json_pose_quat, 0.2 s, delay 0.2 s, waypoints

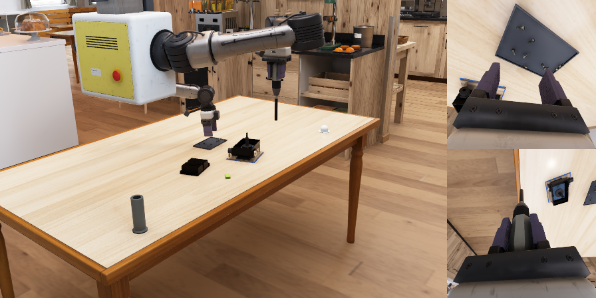R 429 -329 394, 0 0 -100, -10 99 0, 31. L 534 86 73, 4 -6 -100, 91 42 1, 69. Base. Camera -1042 -1236 733, 74 58 -34, 61 -79 -3
{"right": {"position": [0.429, -0.329, 0.394], "rotation": [0.000, 0.050, -0.999, -0.001], "gripper": 0.031}, "left": {"position": [0.534, 0.086, 0.073], "rotation": [0.033, 0.537, 0.843, -0.015], "gripper": 0.069}, "base": [0.000, 0.000, 0.000]}

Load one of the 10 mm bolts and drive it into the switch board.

{"right": {"position": [0.429, -0.330, 0.395], "rotation": [0.001, 0.050, -0.999, -0.002], "gripper": 0.000}, "left": {"position": [0.523, 0.077, 0.058], "rotation": [0.055, 0.393, 0.918, -0.023], "gripper": 0.010}, "base": [0.000, 0.000, -0.001]}
